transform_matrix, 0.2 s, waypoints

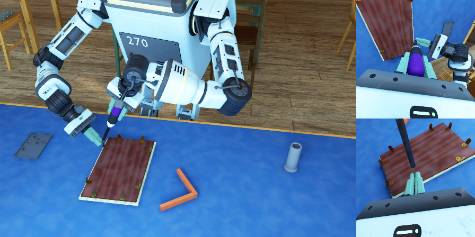R 440 -45 70, 1 76 -66, 100 -1 1, 2. L 439 50 228, -1 -46 -89, 0 -89 46, 32. Base. Camera 1200 628 878, -74 -34 -59, -42 91 0
right matrix: -0.001 1.000 0.010 0.440 0.656 -0.007 0.755 -0.045 0.755 0.007 -0.655 0.070; gripper: 0.002
left matrix: 1.000 0.003 -0.012 0.439 -0.003 -0.885 -0.465 0.050 -0.013 0.465 -0.885 0.228; gripper: 0.032
base: 0.000 0.000 0.000

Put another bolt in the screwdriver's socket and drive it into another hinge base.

right matrix: -0.002 1.000 0.010 0.440 0.656 -0.007 0.755 -0.045 0.755 0.008 -0.656 0.070; gripper: 0.000
left matrix: 1.000 0.003 -0.012 0.439 -0.003 -0.885 -0.466 0.050 -0.012 0.466 -0.884 0.228; gripper: 0.000
